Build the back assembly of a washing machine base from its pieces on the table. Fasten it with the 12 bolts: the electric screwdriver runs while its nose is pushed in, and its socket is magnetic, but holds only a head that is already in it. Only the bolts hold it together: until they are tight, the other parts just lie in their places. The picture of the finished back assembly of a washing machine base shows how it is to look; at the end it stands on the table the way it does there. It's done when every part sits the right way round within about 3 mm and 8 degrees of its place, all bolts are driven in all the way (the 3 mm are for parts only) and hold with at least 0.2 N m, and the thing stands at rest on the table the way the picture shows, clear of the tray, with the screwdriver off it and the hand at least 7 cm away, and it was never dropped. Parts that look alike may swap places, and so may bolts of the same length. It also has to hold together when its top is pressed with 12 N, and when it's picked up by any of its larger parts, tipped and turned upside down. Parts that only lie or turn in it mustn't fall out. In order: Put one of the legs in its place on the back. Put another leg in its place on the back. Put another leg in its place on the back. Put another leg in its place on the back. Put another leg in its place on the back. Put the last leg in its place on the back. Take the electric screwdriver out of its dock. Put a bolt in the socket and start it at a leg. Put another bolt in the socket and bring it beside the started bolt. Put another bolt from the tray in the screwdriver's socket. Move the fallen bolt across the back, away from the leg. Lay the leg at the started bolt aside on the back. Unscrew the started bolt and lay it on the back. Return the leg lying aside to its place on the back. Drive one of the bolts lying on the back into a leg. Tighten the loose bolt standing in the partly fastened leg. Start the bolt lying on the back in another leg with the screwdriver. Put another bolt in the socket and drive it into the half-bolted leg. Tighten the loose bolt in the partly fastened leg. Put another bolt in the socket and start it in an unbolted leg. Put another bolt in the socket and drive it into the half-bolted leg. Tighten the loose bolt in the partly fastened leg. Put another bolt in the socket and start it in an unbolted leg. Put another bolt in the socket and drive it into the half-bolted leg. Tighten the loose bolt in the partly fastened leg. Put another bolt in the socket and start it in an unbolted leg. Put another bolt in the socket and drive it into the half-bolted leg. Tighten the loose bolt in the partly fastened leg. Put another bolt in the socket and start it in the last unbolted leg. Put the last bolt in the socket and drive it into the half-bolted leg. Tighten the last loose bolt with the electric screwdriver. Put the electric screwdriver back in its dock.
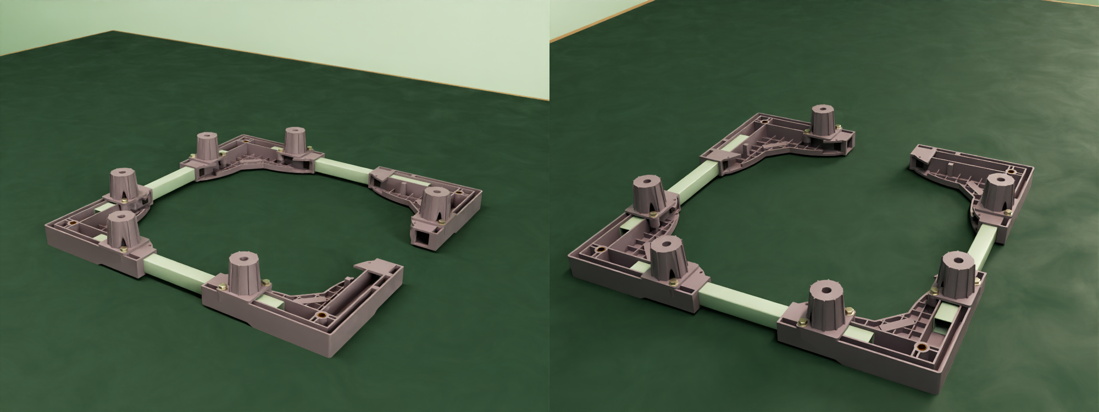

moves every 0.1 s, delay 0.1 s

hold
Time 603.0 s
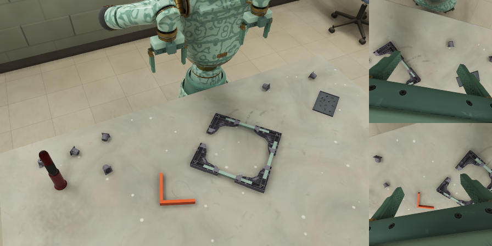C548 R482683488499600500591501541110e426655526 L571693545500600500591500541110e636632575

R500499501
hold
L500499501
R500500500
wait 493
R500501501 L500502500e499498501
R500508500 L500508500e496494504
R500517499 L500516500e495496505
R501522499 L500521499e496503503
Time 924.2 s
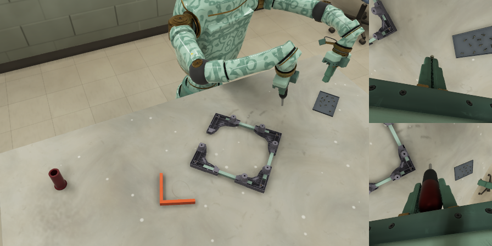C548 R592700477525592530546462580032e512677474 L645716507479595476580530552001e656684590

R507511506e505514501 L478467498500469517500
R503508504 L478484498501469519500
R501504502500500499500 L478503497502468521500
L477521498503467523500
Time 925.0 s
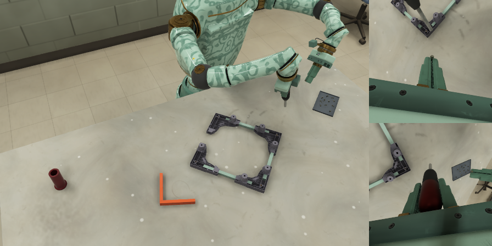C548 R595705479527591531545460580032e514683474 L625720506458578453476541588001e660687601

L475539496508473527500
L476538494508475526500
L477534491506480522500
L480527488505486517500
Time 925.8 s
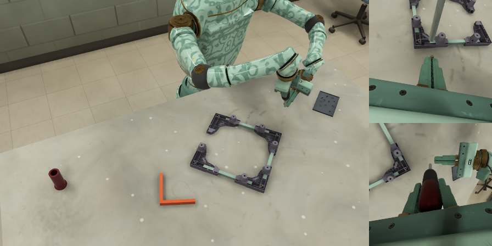C548 R595705479527591531545460580032e514683474 L607745497448561440425499566001e656706599

L495502495
hold
hold
L500500501
hold
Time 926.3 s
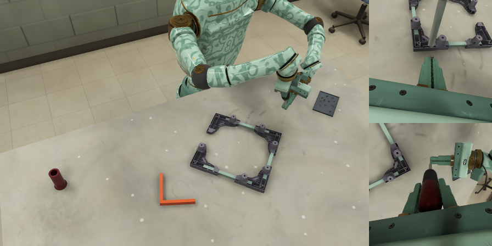C548 R595705479527591531545460580032e514683474 L605746495448561440424500565001e654707596

hold
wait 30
R499500502
R498501504
R498503505
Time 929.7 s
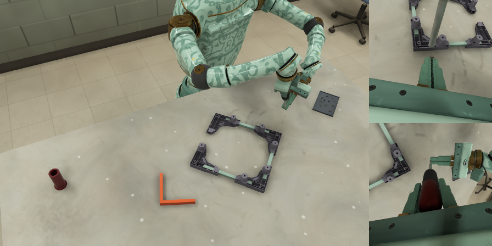C548 R595706479527591531545460580032e514683474 L605746495448561440424500566001e654707596

R498505506
R499505505501500500500
R500504504
R501502503 L499498501
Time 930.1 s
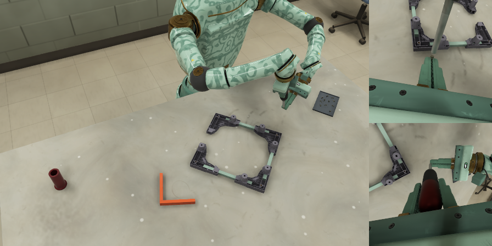C548 R595708481527591532545459579032e513685473 L605746495448561440424500566001e654707596

R501501502
R500501501
R500501501 L500500500
R500500501
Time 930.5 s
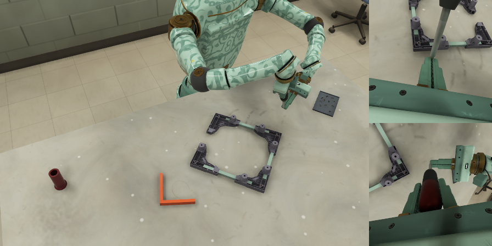C548 R595709481527591532545459579032e513686474 L605746495448561440424500566001e654707597

R499500500
R499499500
R500498501
R501498502499498500500
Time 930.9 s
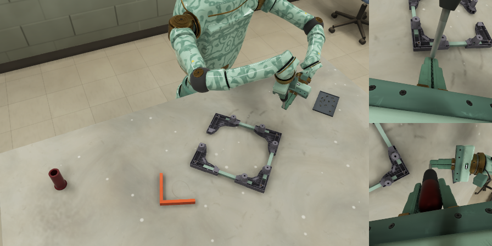C548 R595710481527591532545459579032e513686474 L605746495448561440424500566001e654707596

R500498503498494498500
R499498503496487495500
R498499502495480493500
R499499501494475491500
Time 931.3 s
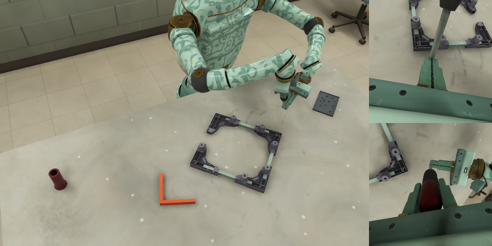C548 R595709482527591531531462587032e513687474 L605746495448561440425500566001e654707596

R499500500493473491500
R500500501493473491500
R500499501492473491500
R500499502492473491500
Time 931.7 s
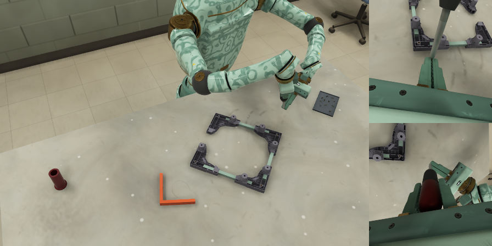C548 R595710482527591531489471595032e515690474 L605746495448561441425500566001e654707596

R500499502493473491500
R499499502493473491500e506511505
R499500502492473491500
R499500501492473491500
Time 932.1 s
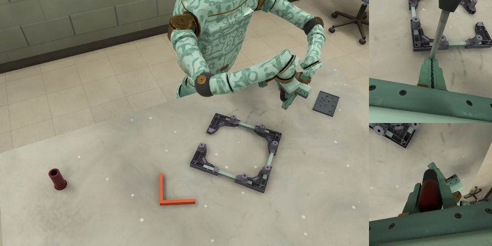C548 R595710482527591531448487584032e517694476 L605746495448561440425500566001e654707596

R499500501493473491500
R499499501493473491500
R499498501492473491500
R499499502493474491500e502502501
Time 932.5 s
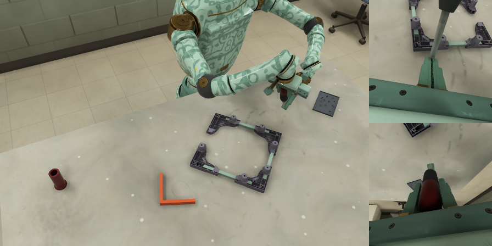C548 R595710482527591531418505557032e519697477 L605746495448561440424500566001e654707596

R499500502493476492500
R499499501495481494500e499498499
R499499501497486496500
R499499502498492498500
